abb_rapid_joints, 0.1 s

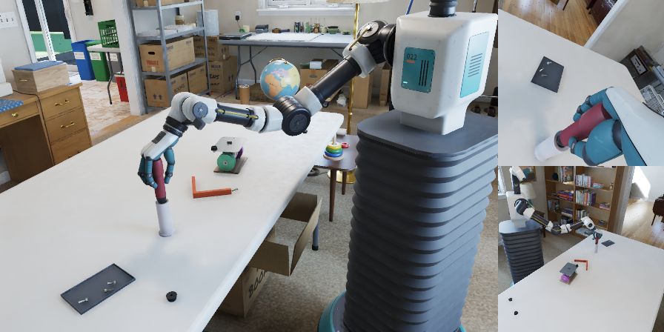R joints 49 17 62 19 -70 -7, 676 -368 173, 7 4 -100, 100 -1 7, 23, tips 15 30 123, 24 67 125, 6 69 125, -10 43 56, -22 42 51. Torso joints 357. Base. Camera 1051 597 682, -52 -74 -43, -81 59 -4
MoveAbsJ [49.1,16.6,61.8,19.3,-69.6,-7.3], vmax, fine, tool0;
g_MoveTo 23.2;
Set_thumb [15.5,30.1,123.4];
Set_index [23.7,67.3,125.0];
Set_middle [6.4,69.4,124.8];
Set_ring [-10.0,43.0,55.8];
Set_little [-21.7,41.7,50.7];
Set_torso [356.5];
Set_base [0.0,0.0,0.0];

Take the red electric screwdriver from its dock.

MoveAbsJ [50.4,17.0,64.3,19.2,-73.1,-6.6], vmax, fine, tool0;
g_MoveTo 8.5;
Set_thumb [16.8,48.0,117.4];
Set_index [22.4,58.9,122.8];
Set_middle [6.2,59.8,121.5];
Set_ring [-10.1,43.2,55.6];
Set_little [-21.0,40.8,51.4];
Set_base [-0.1,-0.1,0.0];
